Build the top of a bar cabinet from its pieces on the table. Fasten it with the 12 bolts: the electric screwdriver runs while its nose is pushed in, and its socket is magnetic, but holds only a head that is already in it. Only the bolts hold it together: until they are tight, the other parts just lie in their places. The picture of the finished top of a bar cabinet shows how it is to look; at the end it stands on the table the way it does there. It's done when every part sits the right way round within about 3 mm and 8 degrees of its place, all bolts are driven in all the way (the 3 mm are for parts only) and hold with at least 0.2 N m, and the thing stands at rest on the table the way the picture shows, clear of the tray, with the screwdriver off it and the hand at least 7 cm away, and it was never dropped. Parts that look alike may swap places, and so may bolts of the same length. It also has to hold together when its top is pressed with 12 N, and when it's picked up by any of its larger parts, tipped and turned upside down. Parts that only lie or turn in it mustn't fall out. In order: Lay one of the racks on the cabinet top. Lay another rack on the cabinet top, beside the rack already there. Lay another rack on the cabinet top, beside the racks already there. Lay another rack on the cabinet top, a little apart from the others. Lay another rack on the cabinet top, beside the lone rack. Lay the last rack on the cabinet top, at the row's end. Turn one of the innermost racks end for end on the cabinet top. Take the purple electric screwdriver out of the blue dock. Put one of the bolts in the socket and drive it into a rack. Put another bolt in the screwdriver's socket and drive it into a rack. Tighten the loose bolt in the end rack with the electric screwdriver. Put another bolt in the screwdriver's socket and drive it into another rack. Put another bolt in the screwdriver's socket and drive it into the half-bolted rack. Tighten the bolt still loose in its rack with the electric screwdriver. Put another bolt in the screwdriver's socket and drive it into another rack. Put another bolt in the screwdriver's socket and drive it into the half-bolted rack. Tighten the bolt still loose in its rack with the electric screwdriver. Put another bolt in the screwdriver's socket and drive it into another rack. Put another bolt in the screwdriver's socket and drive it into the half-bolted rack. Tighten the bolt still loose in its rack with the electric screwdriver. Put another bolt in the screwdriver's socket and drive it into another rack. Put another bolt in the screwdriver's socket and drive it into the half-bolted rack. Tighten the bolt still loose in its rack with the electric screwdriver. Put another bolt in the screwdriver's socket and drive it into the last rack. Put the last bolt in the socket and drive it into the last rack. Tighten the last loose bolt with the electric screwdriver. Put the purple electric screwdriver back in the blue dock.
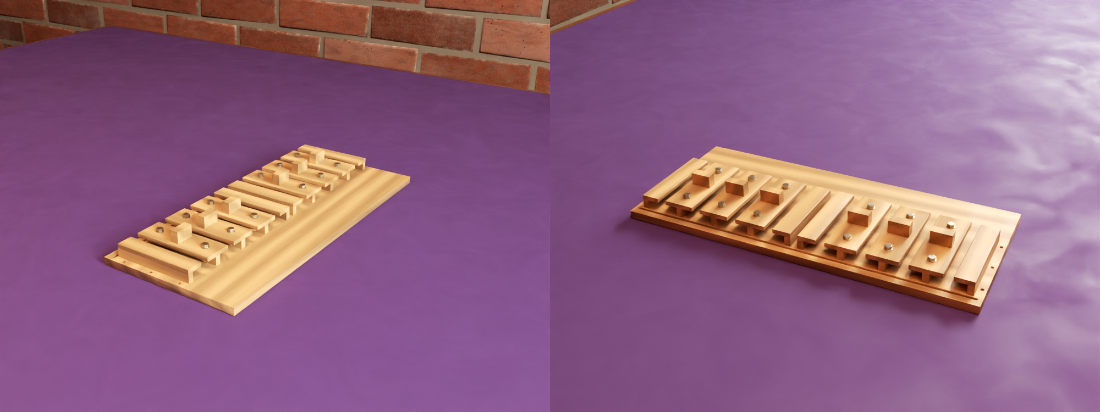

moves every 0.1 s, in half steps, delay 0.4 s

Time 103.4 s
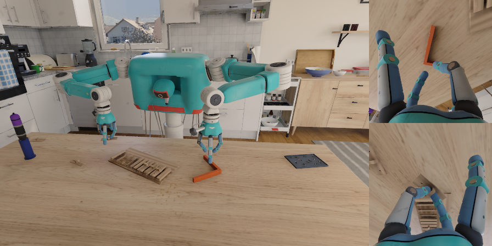C524 R405613471501600496598500521004t500491623i587500616m500509624r409500613e343554511 L522604421500600500401500511018t500515623i590500614m500484623r404500609e589538446

R579514436497446499500
R569518444498454501500
R550524462498466501500
R528524479497480499500
R511522494
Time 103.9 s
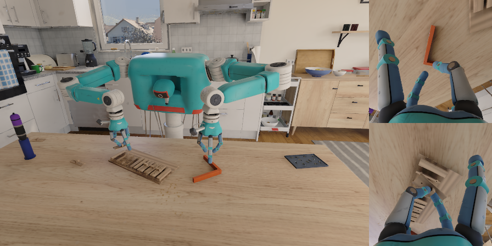C524 R426614453504600497575499566004t500491623i587500616m500509624r409500613e362557490 L522604421500600500401500511018t500515623i590500614m500484623r404500609e589538446

R503516501
hold
hold
R500496500500500500500
R500496500
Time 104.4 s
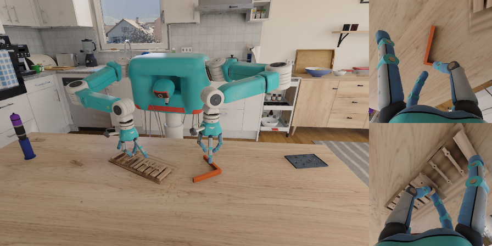C524 R438621444504600497554500584004t500491623i587500616m500509624r409500613e374560483 L522604421500600500401500511018t500515623i590500614m500484623r404500609e589538446

hold
hold
hold
hold
hold
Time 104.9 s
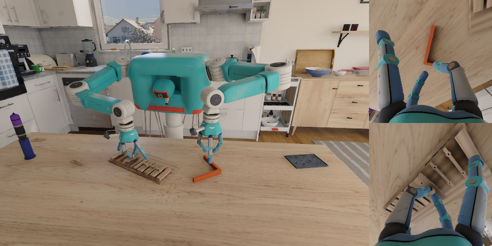C524 R438622444505600497554500584004t500491623i587500616m500509623r409500613e374561483 L522604421500600500401500511018t500515623i590500614m500484623r404500609e589538446

hold
hold
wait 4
R501498502
R501502502
R499508503
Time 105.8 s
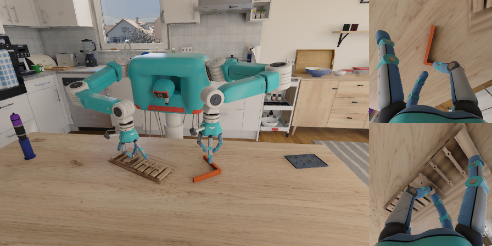C524 R438622444505600497554500584004t500491623i587500616m500509624r409500613e374561483 L522604421500600500401500511018t500515623i590500614m500484623r404500609e589538446

R498512501
R500512500
R501508502
R501506502
R499504503
hold
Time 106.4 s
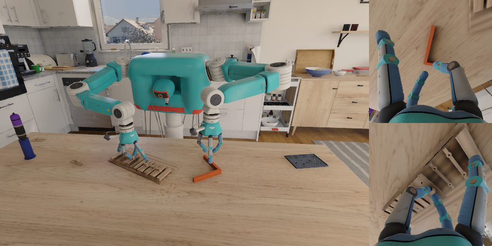C524 R438624444504600497554500584004t500491623i587500616m500509623r409500613e374562483 L522604421500600500401500511018t500515623i590500614m500484623r404500609e589538446

R500498500
hold
hold
hold
hold
